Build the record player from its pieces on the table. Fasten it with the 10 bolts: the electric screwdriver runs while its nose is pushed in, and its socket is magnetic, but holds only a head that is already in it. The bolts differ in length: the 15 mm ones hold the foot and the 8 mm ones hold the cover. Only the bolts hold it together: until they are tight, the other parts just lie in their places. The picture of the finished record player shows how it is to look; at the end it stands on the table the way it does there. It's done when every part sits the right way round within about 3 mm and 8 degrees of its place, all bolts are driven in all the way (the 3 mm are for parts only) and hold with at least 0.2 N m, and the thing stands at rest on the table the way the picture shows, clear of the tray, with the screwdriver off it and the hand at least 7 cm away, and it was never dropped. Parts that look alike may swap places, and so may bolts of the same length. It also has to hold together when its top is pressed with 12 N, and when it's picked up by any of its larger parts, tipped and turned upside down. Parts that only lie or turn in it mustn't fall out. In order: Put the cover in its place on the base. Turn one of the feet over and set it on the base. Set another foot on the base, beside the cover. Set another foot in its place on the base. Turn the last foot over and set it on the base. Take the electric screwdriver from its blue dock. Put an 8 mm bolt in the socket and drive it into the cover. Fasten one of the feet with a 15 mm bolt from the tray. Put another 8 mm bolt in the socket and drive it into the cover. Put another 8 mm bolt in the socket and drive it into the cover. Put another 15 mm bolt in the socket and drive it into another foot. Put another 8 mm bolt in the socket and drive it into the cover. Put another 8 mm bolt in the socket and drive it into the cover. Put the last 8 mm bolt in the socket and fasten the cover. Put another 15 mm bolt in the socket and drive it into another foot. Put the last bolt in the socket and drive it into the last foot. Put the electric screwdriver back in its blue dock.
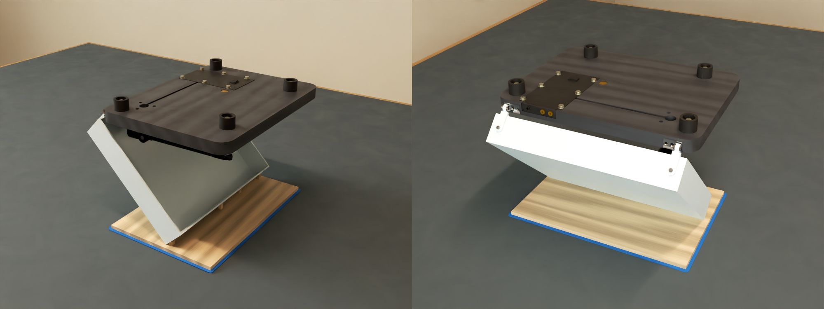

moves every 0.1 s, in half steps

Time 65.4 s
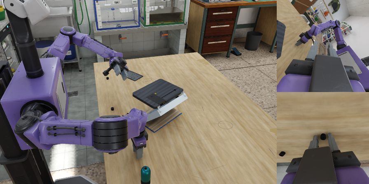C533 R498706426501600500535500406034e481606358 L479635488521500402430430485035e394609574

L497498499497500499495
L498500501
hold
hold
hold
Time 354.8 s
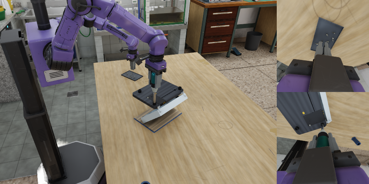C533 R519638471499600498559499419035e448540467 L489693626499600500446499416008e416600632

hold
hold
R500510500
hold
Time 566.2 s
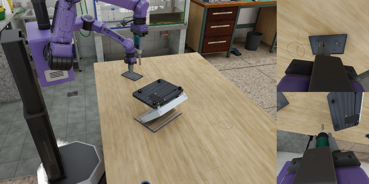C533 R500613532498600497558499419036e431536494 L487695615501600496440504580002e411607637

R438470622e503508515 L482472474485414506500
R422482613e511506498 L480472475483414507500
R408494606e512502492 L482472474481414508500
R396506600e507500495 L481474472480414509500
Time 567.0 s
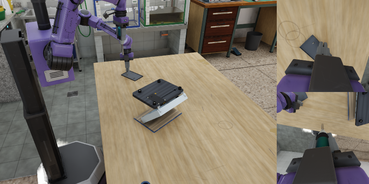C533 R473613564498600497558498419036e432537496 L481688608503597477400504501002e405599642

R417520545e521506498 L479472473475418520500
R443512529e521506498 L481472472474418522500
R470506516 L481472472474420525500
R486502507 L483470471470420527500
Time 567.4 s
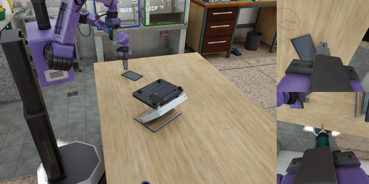C533 R462616570498600497559499419036e435538496 L477684604505594466409490459002e401596644

L482470474470422530500
L482470474468422531500
L482470474468424534500
L481470472467426537500
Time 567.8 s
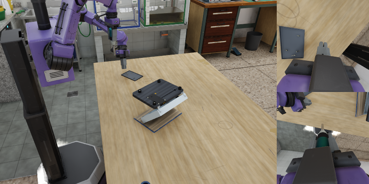C533 R461616571498600497559499419036e436538496 L474679600507589454436469429002e398593646

L483470471467428540500
L483470471465430541500e477496513
L481470472466432543500
L481470472466432545500
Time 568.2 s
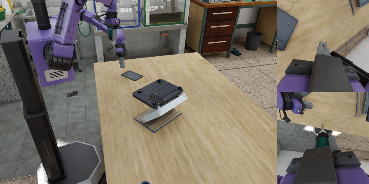C533 R461616570498600497559499419036e436538496 L470675596509581442475446420002e395592648

L481470472464434546500
L481470472462436550500
L483468471460440551500
L482470474459442554500
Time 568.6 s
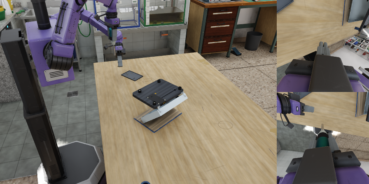C533 R461616571498600497559499419036e436538496 L467671591512572431518430430002e392591649

L482468474461444556500
L483468475460446559500e480508509
L482468474458450560500
L482468474458452563500
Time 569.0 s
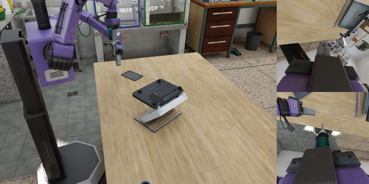C533 R461616570498600497559499419036e436538496 L464666587513560421556430456002e389591651

L482466474458456563500
L482466474457458565500
L482466474456460566500
L480468475456464566500
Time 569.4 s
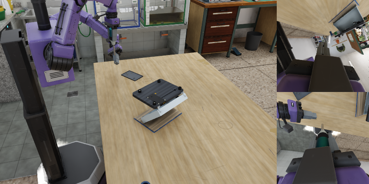C533 R461616571498600497559499419036e435539496 L462660583515546412584448487002e386592652

L481468476455466569500
L482468474456472566500
L484470470460476561500
L489476466466480552500
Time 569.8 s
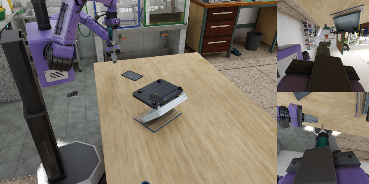C533 R461616571498600497559499419036e435539496 L459655579516531406597480510002e385593652

L494484463475486539500
L499490462484492526500
L502496467
L505498475
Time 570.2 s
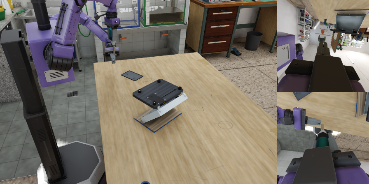C533 R461616571498600497559499419036e435539496 L459653574517523404598499517002e386594652

hold
hold
hold
L499498498
hold
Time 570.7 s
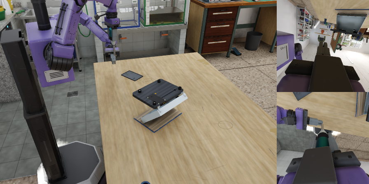C533 R461616571498600497559499419036e435539496 L459653572517523404598500518002e388594651

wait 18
R499500498
R497504499
R496510498
R493518497
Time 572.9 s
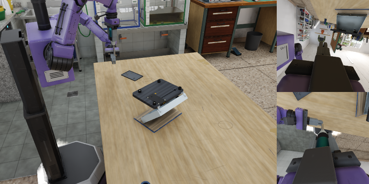C533 R461617570498600497559499419036e435539496 L459653572517523404598500518002e387594651

R493524497
R493524497
R496520498
R497512499
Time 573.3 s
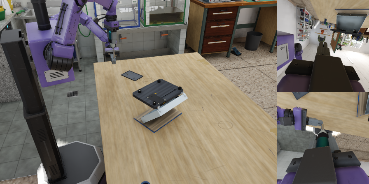C533 R460621570498600497559499419036e435539497 L459653572517523404598500518002e387594651

hold
hold
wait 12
R499500498
R499504498
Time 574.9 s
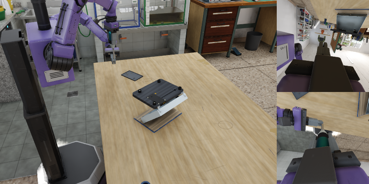C533 R460622570498600497559499419036e436539497 L459653572517523404598500518002e387594651

R496506498
R497508499
R497508499
R500506500
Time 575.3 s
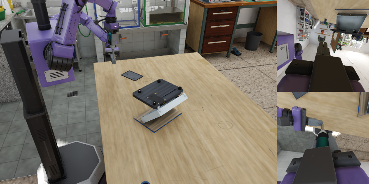C533 R460623570498600497559499419036e436539497 L459653572517523404598500518002e387594651

R500504500
R500504500
hold
R499504498
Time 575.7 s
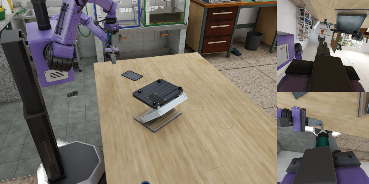C533 R460624570498600497559499419036e436539497 L459653572517523404598500518002e387594651

R499496498
hold
hold
R500498500
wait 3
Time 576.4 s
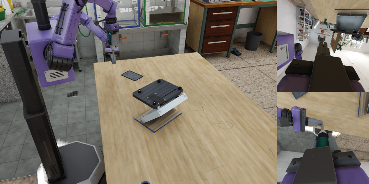C533 R460624570498600497559499419036e436539497 L459653572517523404598500518002e387594651

hold
R496500501
R494500502
R491500501
R493500500
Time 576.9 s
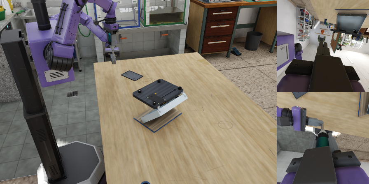C533 R459624570498600497559499419036e435539497 L459653572517523404598500518002e387594651

R493500497e505500494
R495500493
R500500493e520502486
R504500495
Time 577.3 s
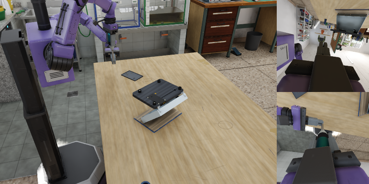C533 R458624570498600498559499419036e436539496 L459653572517523404598500518002e388594651

R506500498
R506500501
R502500503
R498498504
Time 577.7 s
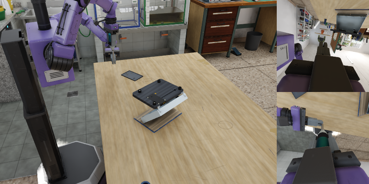C533 R459624570498600497559499419036e438539496 L459653572517523404598500518002e388594651

R495498503
R494498502
hold
R497498499
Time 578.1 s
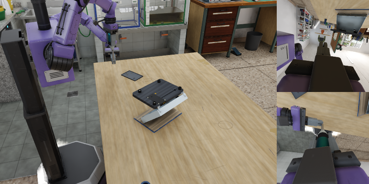C533 R459624570499600497559498419036e437539497 L459653572517523404598500517002e387594652

hold
R500498500501508502500
R500500500501522502500
R500500500501538502500
R498500501503548501500e494498499
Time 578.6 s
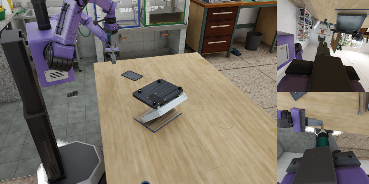C533 R459624570498600497552499414036e436539497 L459653572517523404598500518002e387594651

R497500502503554501500e501500497
R498500504502556499500
R499500503501548502500
R499498503501534502500
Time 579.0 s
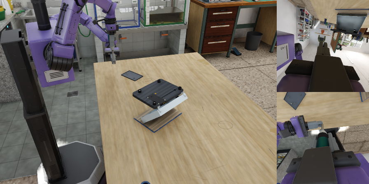C533 R459624570498600498526499403036e435539497 L459653572517523404598500517002e387594652

hold
hold
hold
hold
